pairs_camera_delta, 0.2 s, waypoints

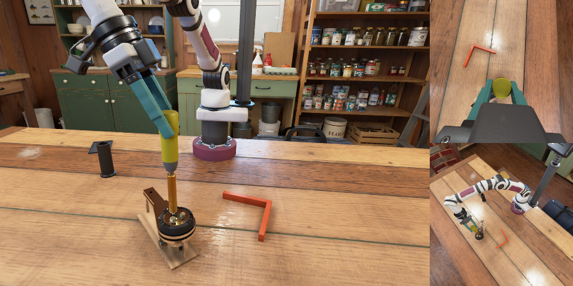R -76 -28 408, 45 85 29, -10 37 -92, 34. Camera 395, 1 -93 -38

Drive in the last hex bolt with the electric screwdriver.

position x=+0 y=+4 z=+1 rotation rx=+0.2 ry=-0.2 rz=+0.4 grip=-10
